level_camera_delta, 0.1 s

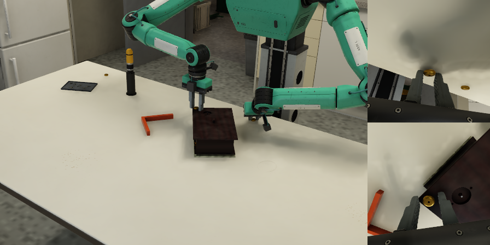R 56 770 1660, 0 100 0, 80 0 -60, 32. L 293 842 1714, -4 71 71, -100 0 -6, 19. Base. Camera 860, 0 45 89, 100 -1 0

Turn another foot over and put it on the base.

R500494499 L501495500499501502481
